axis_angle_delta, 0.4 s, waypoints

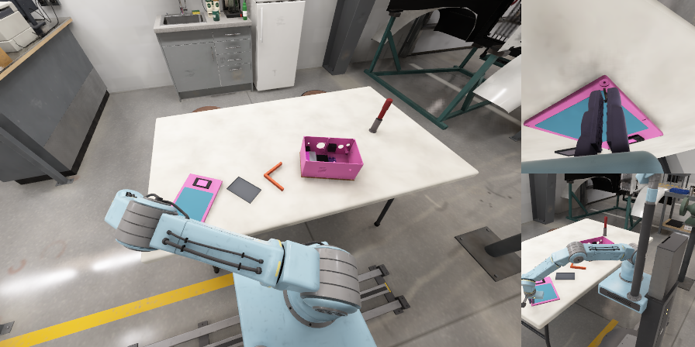R 487 494 798, 18 -14 -97, 78 62 5, 6. Base. Camera 14 166 1566, 61 -16 -78, -25 -97 0

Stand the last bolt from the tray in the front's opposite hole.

position: 0.0 0.0 -0.9; gripper: 0.0
